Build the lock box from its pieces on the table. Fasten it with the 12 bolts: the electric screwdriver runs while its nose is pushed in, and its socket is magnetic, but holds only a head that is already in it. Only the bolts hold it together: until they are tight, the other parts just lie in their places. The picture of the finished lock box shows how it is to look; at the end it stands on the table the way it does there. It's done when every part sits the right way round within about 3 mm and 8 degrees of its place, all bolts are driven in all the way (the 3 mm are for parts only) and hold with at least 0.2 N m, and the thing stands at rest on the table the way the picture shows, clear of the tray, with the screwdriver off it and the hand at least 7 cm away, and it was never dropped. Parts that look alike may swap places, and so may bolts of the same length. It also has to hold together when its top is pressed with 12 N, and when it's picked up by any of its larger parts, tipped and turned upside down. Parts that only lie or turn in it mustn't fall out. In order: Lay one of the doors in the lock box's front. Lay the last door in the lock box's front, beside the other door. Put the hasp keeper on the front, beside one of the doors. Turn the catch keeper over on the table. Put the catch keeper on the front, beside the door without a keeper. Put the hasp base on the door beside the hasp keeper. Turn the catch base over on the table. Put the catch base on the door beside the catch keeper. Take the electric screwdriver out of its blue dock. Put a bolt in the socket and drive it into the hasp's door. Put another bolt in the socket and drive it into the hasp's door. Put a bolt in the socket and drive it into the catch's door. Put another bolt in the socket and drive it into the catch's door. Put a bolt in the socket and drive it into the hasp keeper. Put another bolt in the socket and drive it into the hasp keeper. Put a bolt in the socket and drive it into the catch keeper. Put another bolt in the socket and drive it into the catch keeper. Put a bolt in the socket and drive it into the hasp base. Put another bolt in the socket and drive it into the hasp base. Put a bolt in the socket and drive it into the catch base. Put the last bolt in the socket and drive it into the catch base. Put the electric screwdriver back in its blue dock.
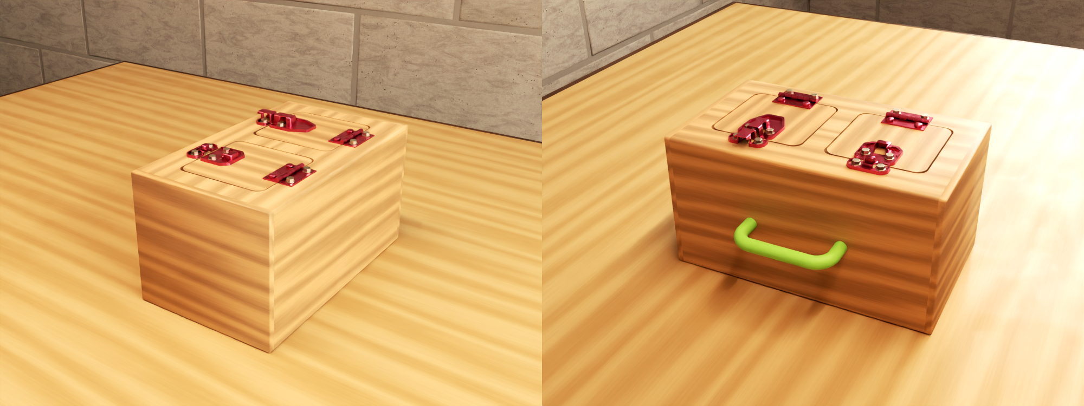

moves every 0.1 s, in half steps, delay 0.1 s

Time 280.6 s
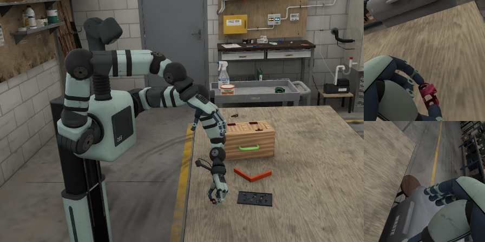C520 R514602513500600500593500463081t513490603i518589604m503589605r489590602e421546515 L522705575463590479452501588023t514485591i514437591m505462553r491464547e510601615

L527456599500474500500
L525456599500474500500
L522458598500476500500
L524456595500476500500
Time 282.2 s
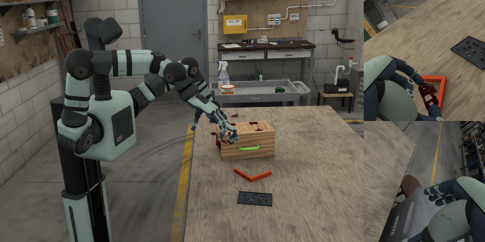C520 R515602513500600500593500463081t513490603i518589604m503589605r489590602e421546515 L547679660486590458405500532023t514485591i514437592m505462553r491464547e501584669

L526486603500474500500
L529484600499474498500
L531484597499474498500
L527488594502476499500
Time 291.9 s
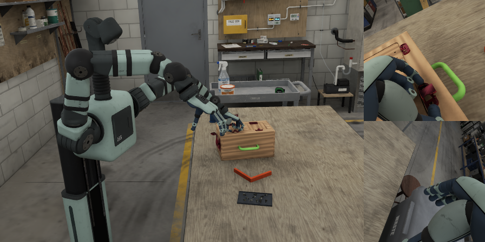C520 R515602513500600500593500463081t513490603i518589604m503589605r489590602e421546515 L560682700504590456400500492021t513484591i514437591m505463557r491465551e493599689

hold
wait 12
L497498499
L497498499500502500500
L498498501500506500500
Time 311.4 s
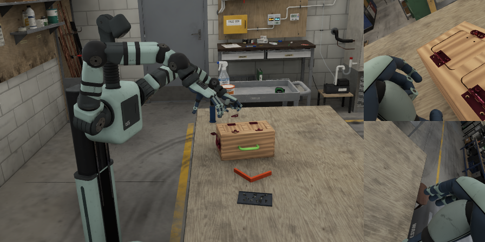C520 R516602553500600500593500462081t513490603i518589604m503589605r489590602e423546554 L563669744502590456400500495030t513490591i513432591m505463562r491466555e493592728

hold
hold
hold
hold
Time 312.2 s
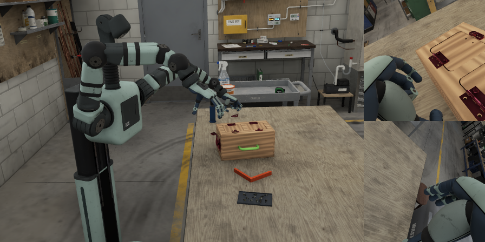C520 R516602552500600500593500462081t513490603i518589604m503589605r489590602e423546554 L563668743502590456400500495030t513490591i513432591m505463562r491466555e492593728

hold
hold
hold
hold
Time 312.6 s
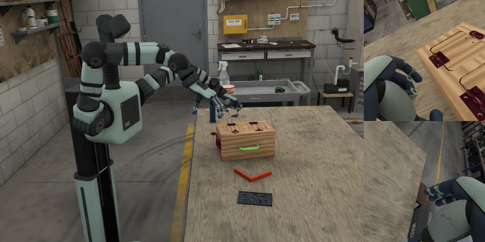C520 R516602552500600500593500462081t513490603i518589604m503589605r489590602e423546554 L563669743502590456400500495030t513490591i513432591m505463562r491466555e492593728

hold
hold
hold
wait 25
L497500505500494500500
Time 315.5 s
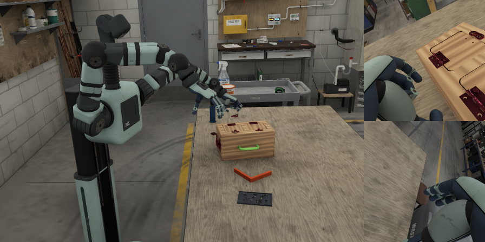C520 R516602552500600500593500462081t513490603i518589604m503589605r489590602e423546554 L563668743502590456400500495030t513490591i513432591m505463562r491466555e492593728

L496506514500486500500
L494516527500474500500
L494524540500462500500
L493532553500450500500
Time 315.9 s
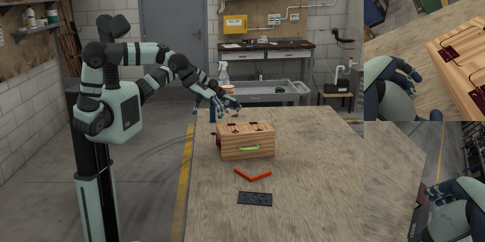C520 R516602552500600500593500462081t513490603i518589604m503589605r489590602e423546554 L563671747508590457402500481030t513490591i513432591m505463562r491466555e492593728

L492538564501440497500
L492542570502436499500
L492542570502436499500
L489540569500436500500
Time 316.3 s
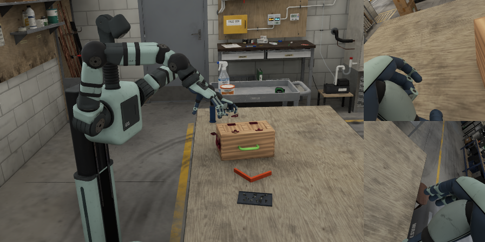C520 R516602552500600500593500462081t513490603i518589604m503589605r489590602e423546554 L563680761526590464419500442030t513490591i513432591m505463562r491466555e492592728

L488540565500434500500
L481540557502434499500
L470542548502434499500
L453544537502434499500
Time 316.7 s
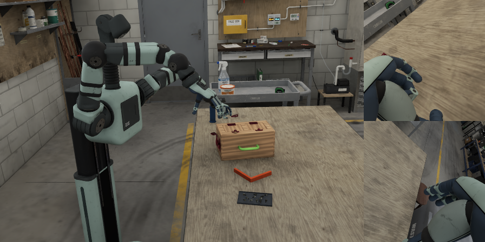C520 R516602552500600500593500462081t513490603i518589604m503589605r489590602e423546554 L559690777541590482461500408030t513490591i513432591m505463562r491466555e494597728

L441546526500436500500
L435548520500436500500
L433550520501434502500
L436548522503438501500
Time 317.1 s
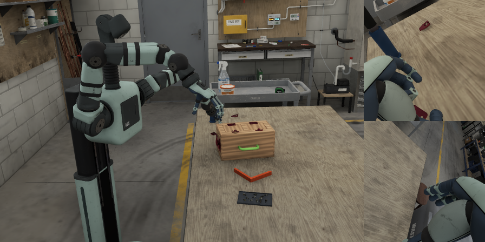C520 R516602552500600500593500462081t513490603i518589604m503589605r489590602e423546554 L547701783544590503507500400030t513490591i513432591m505463562r491466555e495603729

L439546520503442501500
L448542515500450500500
L461536511500462500500
L475526506500476500500
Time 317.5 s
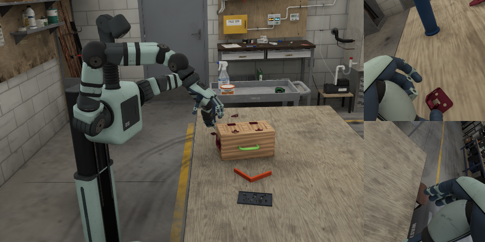C520 R516602552500600500593500462081t513490603i518589604m503589605r489590602e423546554 L536711787540590519542500409030t513490591i513432591m505463562r491466555e497613728

L488514502500490500500
L495506497
hold
L497498499500500500500
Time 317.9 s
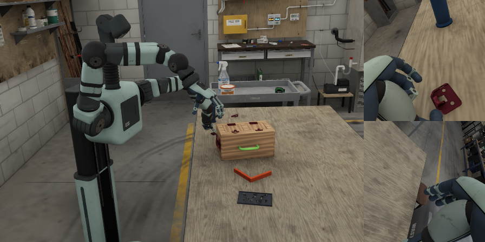C520 R516602552500600500593500462081t513490603i518589604m503589605r489590602e423546554 L535713788539590521547500412030t513490591i513432591m505463562r491466555e498616727

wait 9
L497496499
hold
hold
L500498500
L503502501
L506506504
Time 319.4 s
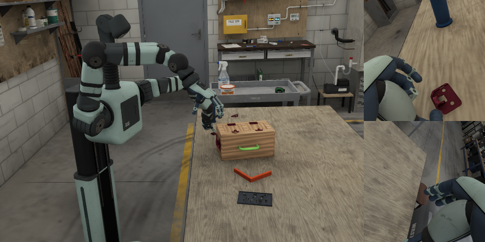C520 R516602552500600500593500462081t513490603i518589604m503589605r489590602e423546554 L535713788539590521547500412030t513490591i513432591m505463562r491466555e498616726

L507512508
L509518508
L508520506
L505518503
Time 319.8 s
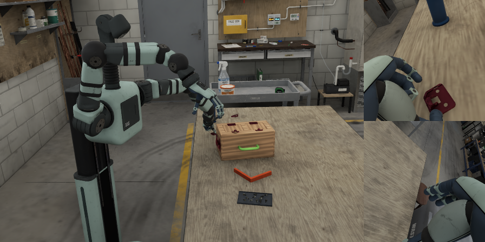C520 R516602552500600500593500462081t513490603i518589604m503589605r489590602e423546554 L538717789539590521547500412030t513490591i513432591m505463562r491466555e500623724

L500514500
L497508499
L497504499
hold
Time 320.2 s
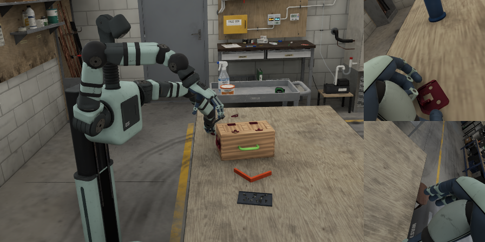C520 R516602552500600500593500462081t513490603i518589604m503589605r489590602e423546554 L538720790539590521547500412030t513490591i513432591m505463562r491466555e500627722

L497498499
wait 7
L497500499
hold
hold
hold
hold
hold
hold
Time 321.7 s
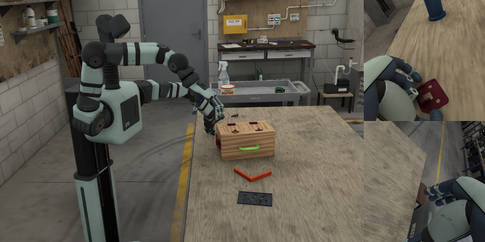C520 R516602552500600500593500462081t513490603i518589604m503589605r489590602e423546554 L538720790539590521547500411030t513490591i513432591m505463562r491466555e500627722

hold
L497500499
Lt500499500i500501500
Lt500496500i500504501
L498500501t500497500i500503500
Lt500494499i501505499m500500498r500500498
Lt500493499i501506499m500500497
Lr500500497
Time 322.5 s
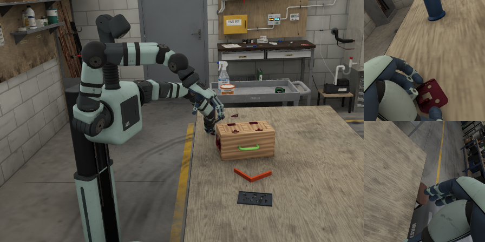C520 R516602552500600500593500462081t513490603i518589604m503589605r489590602e423546554 L538721790539590520547500411022t514485590i514437591m505463560r491466554e500627722

Lm500500497
Lt500495499i500504499r500500498
Lm500500497r500500498
Lt500494499i501505499r500500498
Lm500500497r500500498
Lr500499498
Lm500500498r500499498
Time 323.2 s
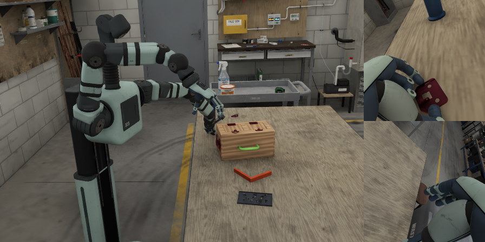C520 R516602552500600500593500462081t513490603i518589604m503589605r489590602e423546554 L538721790539590521547500412022t514485591i514437591m505463555r491466549e500627722

Lm500499498r500499498
hold
Lr500499499
Lr500499499
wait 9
L497496499
L497492499
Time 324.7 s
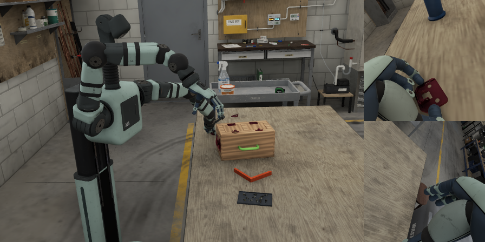C520 R516602552500600500593500462081t513490603i518589604m503589605r489590602e423546554 L538720790539590521547500412023t514485591i514437591m505462553r491464547e500627722

L503484495500504500500t500493499i500506499
L510472492500510500500
L516462486500516500500
L525458479500522500500t500494498i501507498
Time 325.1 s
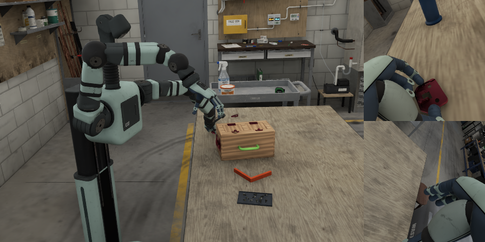C520 R516602552500600500593500462081t513490603i518589604m503589605r489590602e423546554 L540716788540590518541500409022t514484591i513437592m505462553r491464547e500621724

L533454474502530499500
L540452474502534499500
L542452473500536500500
L544452473500538500500
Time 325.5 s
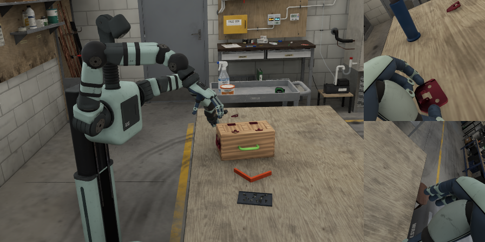C520 R516602552500600500593500462081t513490603i518589604m503589605r489590602e423546554 L549706783543590509518501402023t514485591i513437592m505462553r491464547e498610726

L547452470500538500500
L549452469500536500500
L548452467499536498500
L546450468499538498500
